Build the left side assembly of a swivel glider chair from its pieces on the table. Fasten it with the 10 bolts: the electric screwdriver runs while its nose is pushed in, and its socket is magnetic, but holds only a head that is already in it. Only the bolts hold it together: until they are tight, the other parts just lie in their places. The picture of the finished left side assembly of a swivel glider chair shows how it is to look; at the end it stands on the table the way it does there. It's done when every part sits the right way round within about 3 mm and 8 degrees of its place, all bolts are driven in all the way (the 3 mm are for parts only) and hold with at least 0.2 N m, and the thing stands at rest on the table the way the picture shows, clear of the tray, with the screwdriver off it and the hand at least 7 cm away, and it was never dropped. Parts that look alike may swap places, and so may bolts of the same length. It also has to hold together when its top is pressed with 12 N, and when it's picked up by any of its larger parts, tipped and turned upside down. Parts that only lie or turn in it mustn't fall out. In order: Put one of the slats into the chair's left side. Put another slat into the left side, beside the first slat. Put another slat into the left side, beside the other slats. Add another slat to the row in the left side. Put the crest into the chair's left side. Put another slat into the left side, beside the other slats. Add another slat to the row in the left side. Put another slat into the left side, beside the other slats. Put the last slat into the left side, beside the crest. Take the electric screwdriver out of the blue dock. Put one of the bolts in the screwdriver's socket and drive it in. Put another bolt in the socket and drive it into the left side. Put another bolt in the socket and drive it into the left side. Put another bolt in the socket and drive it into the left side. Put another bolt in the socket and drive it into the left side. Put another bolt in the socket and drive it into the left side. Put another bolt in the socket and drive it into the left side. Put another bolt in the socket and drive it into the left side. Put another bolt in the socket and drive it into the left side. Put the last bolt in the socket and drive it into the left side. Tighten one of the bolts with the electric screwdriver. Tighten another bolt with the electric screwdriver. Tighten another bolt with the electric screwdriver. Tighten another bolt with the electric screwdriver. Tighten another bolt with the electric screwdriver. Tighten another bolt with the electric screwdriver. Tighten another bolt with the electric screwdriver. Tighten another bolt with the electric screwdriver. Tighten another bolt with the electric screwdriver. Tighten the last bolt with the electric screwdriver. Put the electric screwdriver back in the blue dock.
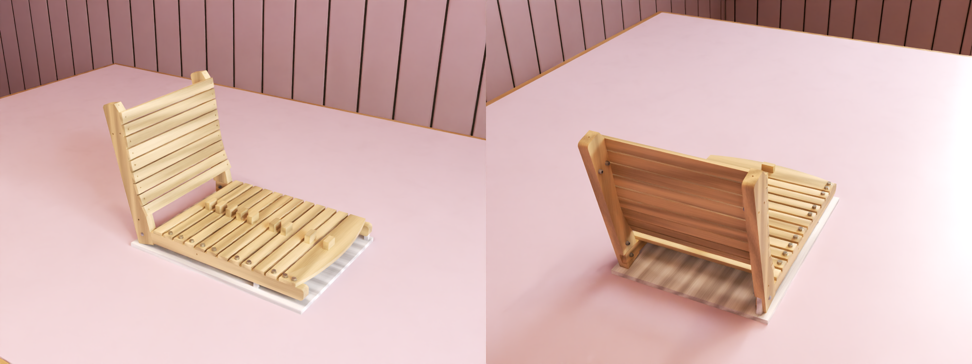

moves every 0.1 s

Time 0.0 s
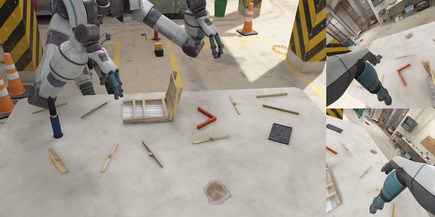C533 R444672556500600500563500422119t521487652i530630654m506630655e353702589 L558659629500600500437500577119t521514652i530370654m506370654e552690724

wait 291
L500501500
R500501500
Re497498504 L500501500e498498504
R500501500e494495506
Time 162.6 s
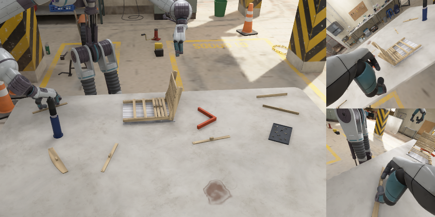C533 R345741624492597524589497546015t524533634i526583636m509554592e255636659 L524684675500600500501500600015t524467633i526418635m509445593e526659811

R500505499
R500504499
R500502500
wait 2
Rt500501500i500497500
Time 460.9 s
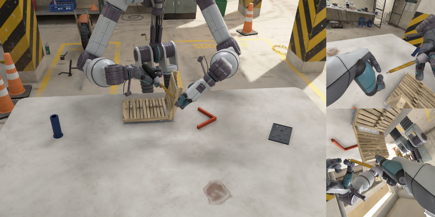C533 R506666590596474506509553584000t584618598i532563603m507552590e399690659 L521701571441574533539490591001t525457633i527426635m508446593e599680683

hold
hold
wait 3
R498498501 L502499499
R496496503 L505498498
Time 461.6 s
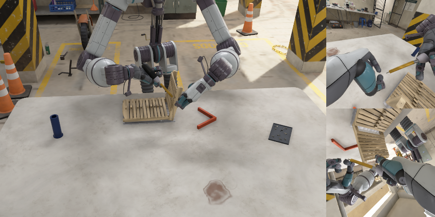C533 R506666590596474506509553584000t584618598i532563603m507552590e399690660 L521701571441574533539490591001t525457633i527426635m508446593e599680683

R493494509501500502500 L512497496
R491492516502500504500 L520498494500499499500
R493495525504500508500 L532501493499497497500
R498502534506499512500e479492514 L543506495499496496500
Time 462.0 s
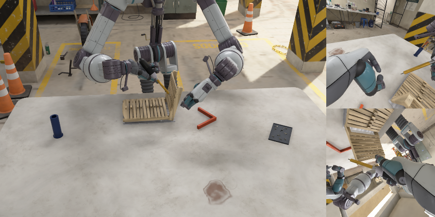C533 R503663596598480505507551586000t584618598i532563603m507552590e393688663 L530700568442575532537490592001t525457633i527426635m508446593e603678683

R503507536507499515500 L550509497499494495500
R508509533508500517500 L551510498498493493500
R510511530509500517500 L550512497498492492500e523493515
R509513529509499517500 L549512497498492492500
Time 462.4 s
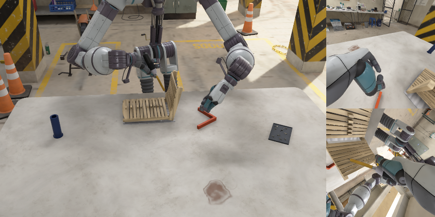C533 R505668611600502503496540592000t584618598i532563603m507552590e385684667 L552705567446581524527489596001t525457633i527426635m508446593e612675688

R510514528508499517500 L549512497498491492500
R511516528508499517500e495494494 L548512498497490492500
R512519528508499517500 L549512499497490491500
R513522529508500517500 L552511499497491490500
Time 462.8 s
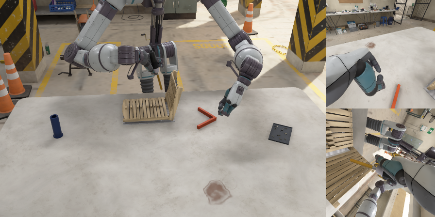C533 R510677623597525505488526596000t584618598i532563603m507552590e382681665 L573710565454588514512490599001t525457633i527426635m508446593e619673695

R511526528508500516500 L552511500498490491500
R507528527507499514500 L551511500498490491500
R504528523505499511500 L550510499497490490500
R501526519503500507500 L551510498497490490500
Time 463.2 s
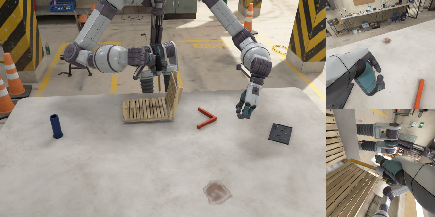C533 R514690635590543509484513598000t584618598i532563603m507552590e382681665 L596715564465593505496493600001t525457633i527426635m508446593e625671701

R500523512502500504500 L550511498497490491500
R500519505e502505508 L549512497498490491500
R500513502 L547513497498491491500
R500507501i500498496 L547514497498491491500
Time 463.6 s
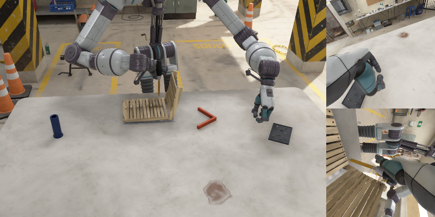C533 R514698638589545510484511598000t584618598i532563603m507552590e383683669 L618721563477597498481498598001t525457633i527426635m508446593e628670704

R500503500 L548515497497492492500
R500502500 L548517497497493492500e504496500
L546517497498493493500
L541515496499494494500
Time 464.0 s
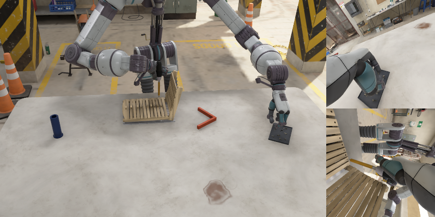C533 R514699638589545510483511598000t584618598i532562603m507552590e383683669 L637727562486599493472503596001t525457633i527426635m508446593e630668704

L532517497499496496500
L523518498
L513517499499499499500
L505514500
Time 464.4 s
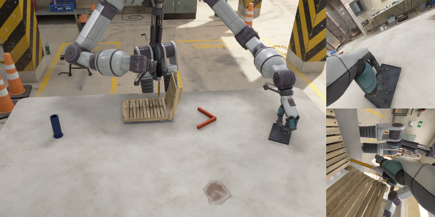C533 R514699638589545510483511598000t584618598i532562603m507552590e383683669 L651735560491599492467505594001t525457633i527426635m508446593e629668701

L501510501
L500504500500500499500
L499500500
hold
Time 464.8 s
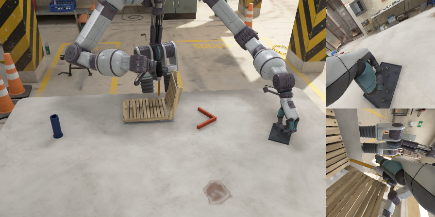C533 R514699638589545510483511598000t584618598i532562603m507552590e383683669 L651737560492599491467505594001t525457633i527426635m508446593e628669701

hold
R500500500
hold
Rm500501495
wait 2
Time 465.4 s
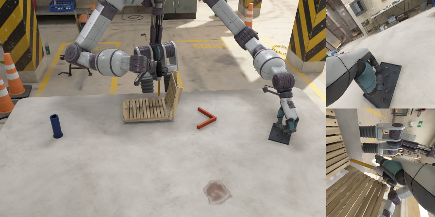C533 R514699638589545510483511598000t584618598i532562603m507552590e383683669 L651738560492599491467505594001t525457633i527426635m508446593e628669701

Ri500498495m500501494
hold
hold
hold
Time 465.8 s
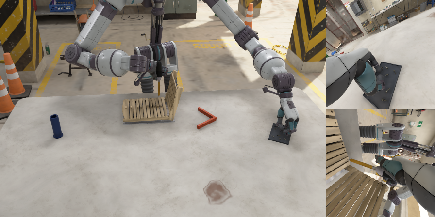C533 R514699638589545510483511598000t584618598i532562603m507551589e383683669 L651738560492599491467505594001t525457633i527426635m508446593e628669701

hold
hold
hold
hold
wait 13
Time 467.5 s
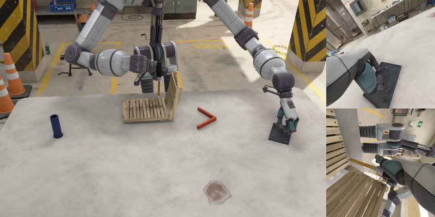C533 R514699638589545510483511598000t584618598i532562603m507551589e383683669 L651738560492599491467505594001t525457633i527426635m508446593e628669701

hold
hold
hold
hold
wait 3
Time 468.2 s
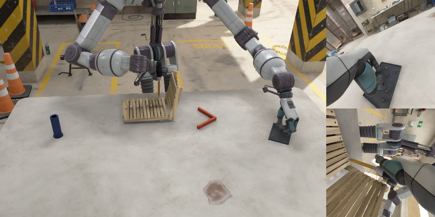C533 R514699638589545510483511598000t584618598i532562603m507551589e383683669 L651738560492599491467505594001t525457633i527426635m508446593e628669701

hold
hold
hold
hold
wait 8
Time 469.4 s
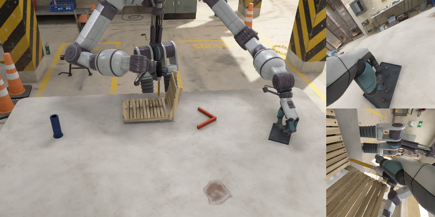C533 R514699638589545510483511598000t584618598i532562603m507551589e383683669 L651738560492599491467505594001t525457633i527426635m508446593e628669701

hold
hold
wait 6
R500500500
R501502501
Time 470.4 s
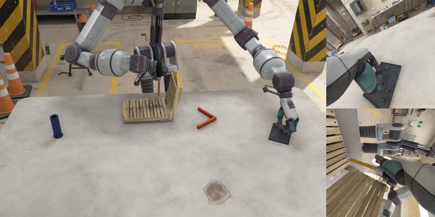C533 R514700638589545510483511598000t584618598i532562602m507551589e383683669 L651738560492599491467505594001t525457633i527426635m508446593e628669701

R502502501
R502502501
R502502500
hold
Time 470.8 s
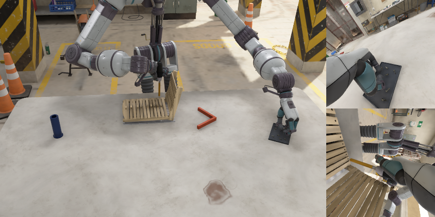C533 R515701639589545510483511598000t584618598i532562602m507551589e383683669 L651738560492599491467505594001t525457633i527426635m508446593e628669701

R500501500
hold
hold
hold
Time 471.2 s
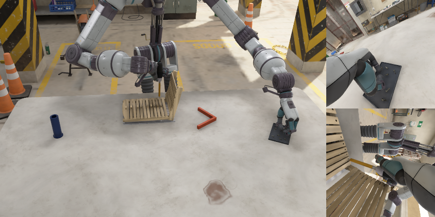C533 R515701639589545510483511598000t584618598i532561602m507551589e383683669 L651738560492599491467505594001t525457633i527426635m508446593e628669701

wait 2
R500499501
hold
R499499501
R499499500
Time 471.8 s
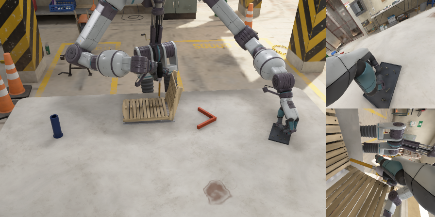C533 R515701639589545510483511598000t584618598i532561602m507551589e383683669 L651738560492599491467505594001t525457633i527426635m508446593e628669701

R499500499
R500500498
R501500499
R501500501
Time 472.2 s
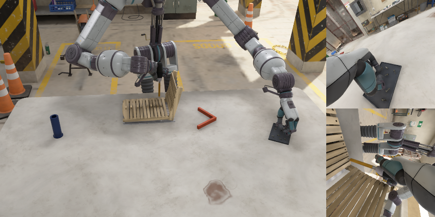C533 R515701639589545510483511598000t584618598i532561602m507551589e383683669 L651738560492599491467505594001t525457633i527426635m508446593e628669701

hold
hold
R499500500
R499501500
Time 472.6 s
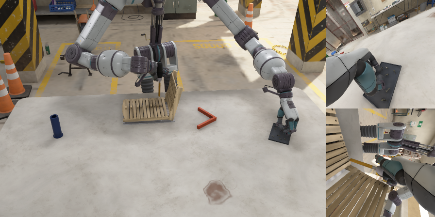C533 R515701639589545510483511598000t584618598i532561602m507551589e383683669 L651738560492599491467505594001t525457633i527426635m508446593e628669701

hold
R500501499
hold
R500499500
hold
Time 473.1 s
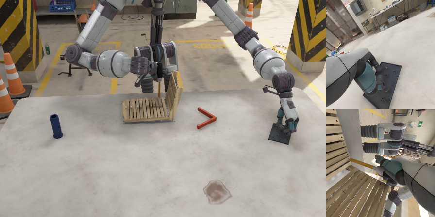C533 R515702639589545510483511598000t584618598i532561602m507551589e383683669 L651738560492599491467505594001t525457633i527426635m508446593e628669701

hold
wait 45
R500500500
R500501500
R501502500
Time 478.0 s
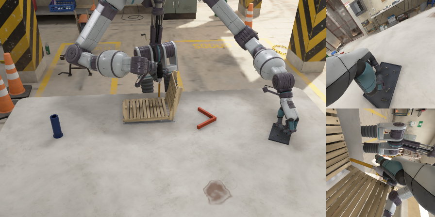C533 R515702639589545510483511598000t584618598i532561602m507551589e383683669 L651738560492599491467505594001t525457633i527426635m508446593e628669701

R501502500
R501502500
hold
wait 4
R500500501
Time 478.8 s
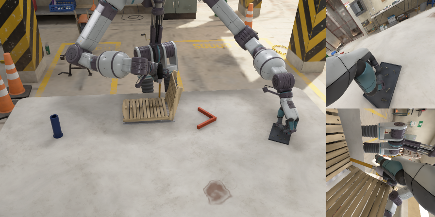C533 R515703639589545510483511598000t584618598i532561602m507551589e384684669 L651738560492599491467505594001t525457633i527426635m508446593e628669701

hold
R501500500
hold
R500500500
Ri500498496
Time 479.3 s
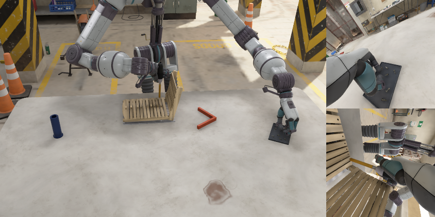C533 R515703639588546510483511598000t584618598i532561602m507551589e384684669 L651738560492599491467505594001t525457633i527426635m508446593e628669701

R500501500
hold
hold
hold
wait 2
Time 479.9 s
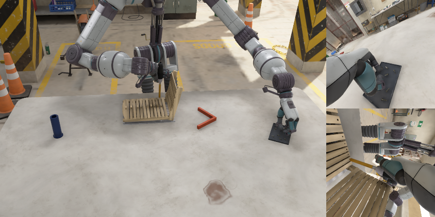C533 R515703639588546510483511598000t584618598i532561602m507551589e384684669 L651738561492599491467505594001t525457633i527426635m508446593e628669701

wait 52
L499500499
R500501500 L497501498500501500500
R500502500 L494502497500503500500
R500503500 L493504496
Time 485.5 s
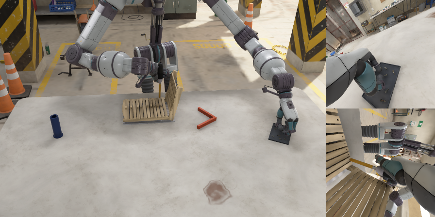C533 R515703639588546510483511598000t584618598i532561602m507551589e384684669 L650738560491599492469505595001t525457633i527426635m508446593e627669701

R500504500m500501494 L494506497
L495507498
L497507499
R500502500 L498506499
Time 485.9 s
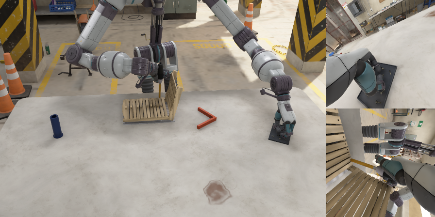C533 R515704639588547510483511598000t584618598i532561602m507550588e384684669 L647741559491599492469505595001t525457633i527426635m508446593e626670699

L499505500
R500503500 L500504500
L500504500
hold
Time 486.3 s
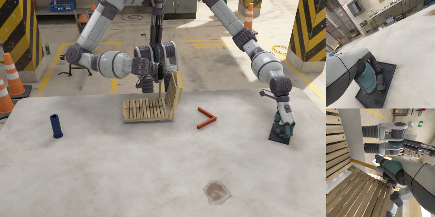C533 R516704639588547510483511598000t584618598i532561602m507550588e384684669 L647742559491599492469505595001t525457633i527426635m508446593e625670699

Lt500501500
Lt499497500i500502500
Lt500495500i501505500
hold
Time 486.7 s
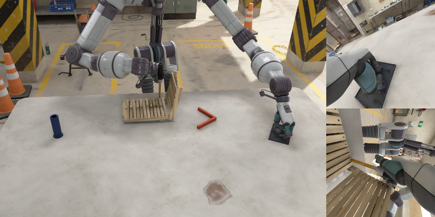C533 R515704639588547510483511598000t584618598i532561602m507550588e384684669 L647743559491599492469505595000t524454633i527428635m508446593e625670699

Lt500497501i500505500
Lt500498501i500505500
Lt500497501
Lt500501500i500501500
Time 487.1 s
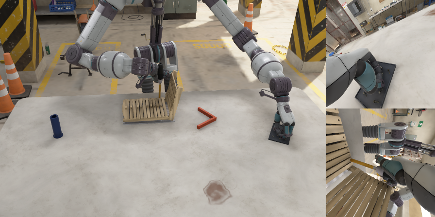C533 R515704639588547510483511598000t584618598i532561602m507550588e384684669 L647743559491599492469505595000t524451633i527433636m508446593e625670699

Lt500498499i501503499m500500499
Lt500496498i501505498m500500496
Lt501495498i501506497
Lt500497498i500503498m500500496
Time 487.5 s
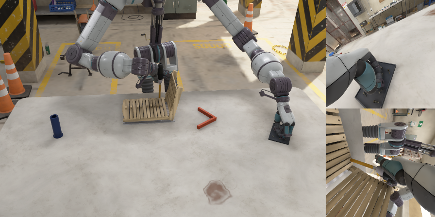C533 R515704639588547510483511598000t584618598i532561602m507550588e384684669 L647743559491599492469505595000t524450633i528435635m508446590e625670699

Lt500497499m500500496
Lm500500496
Lm500500497
hold
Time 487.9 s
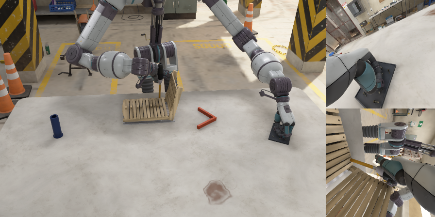C533 R515704639588547510483511598000t584618598i532561602m507550588e384684669 L647743559491599492469505595000t524450633i528434635m509446585e625670699

L500498499
L500496499
L500494499
L500492500
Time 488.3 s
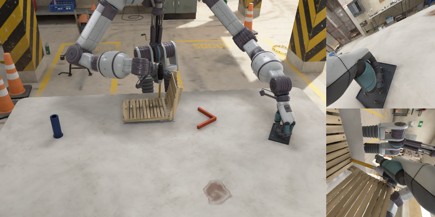C533 R516704639588547510483511598000t584618598i532561602m507550588e384684669 L647741559491599492469505595000t524450633i528434635m509446584e625670699

L500490501
L500489501
L500491501
L499493500
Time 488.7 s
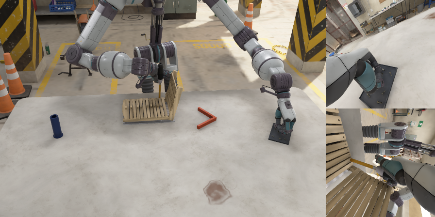C533 R516704639588547510483511598000t584618598i532561602m507550588e384684669 L647737559492599492469506595000t524450633i528434635m509446584e627669700

L499496499
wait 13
Lt501497499
hold
hold
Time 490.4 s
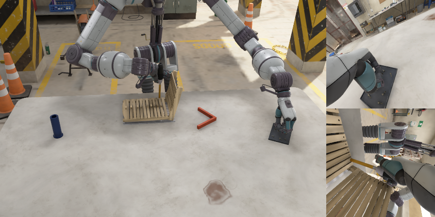C533 R516704639588547510483511598000t584618598i532561602m507550588e384684669 L647736559491599492469505595000t524450633i528434635m509446584e627669700

hold
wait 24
Li501502499
hold
hold
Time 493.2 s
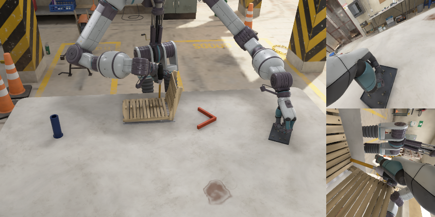C533 R516704639588547510483511598000t584618598i532561602m507550588e384684669 L647736559491599492469505595000t524450633i528434635m509446584e627669700

hold
hold
hold
hold
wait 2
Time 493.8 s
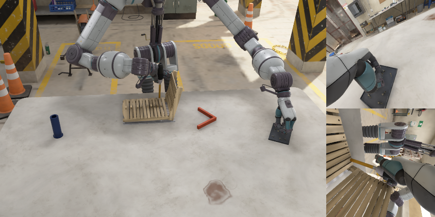C533 R516704639588547510483511598000t584618598i532561602m507550588e384684669 L647736559491599492469505595000t524450633i528434636m509446584e627669700

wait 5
R500501500 L496498500
R500499500 L487494501500501502500
R497498501500500497500 L477492501501503504500t501497498
R492497501499500492500 L467494503502504507500e501502503
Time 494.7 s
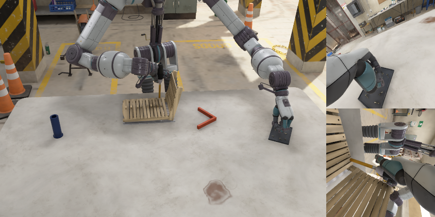C533 R515704639588546510483511598000t584618598i532561602m507550588e384684670 L642734559489599492471504596000t524450633i528434635m509446584e627670702

R486496502497500488500 L460495504502505509500
R482496503496500485500i500498496 L458495505502505510500
R481496504496500483500 L458493504503506512500
R481497504497500483500e489497536 L457496503503507513500
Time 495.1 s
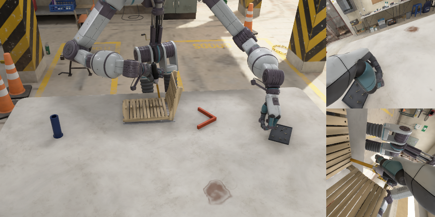C533 R509701640596527508486519597000t584618598i532560602m507550588e377681681 L623731562474597497478497598000t525450633i528434635m509446584e626672703

R481498504497500484500 L456499503503507513500
R481499504496501484500 L455500504503507514500
R484498504497501488500i500498495 L454502504504508515500
R491496503498500494500 L454500503503508515500
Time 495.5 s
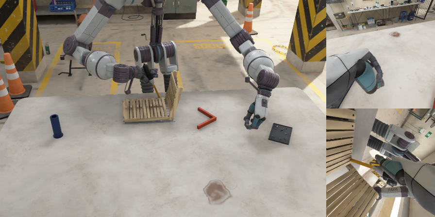C533 R501699642600506507492526596000t584618598i532560602m507550588e374680694 L603731564456589505491490599000t525450633i528434635m509446584e621674700

R496493500 L455498502503508514500
R497491500 L456499503504508515500
R497485501 L457498503504508515500i500502499
R497479500500500500500 L457498504503508515500e485507489
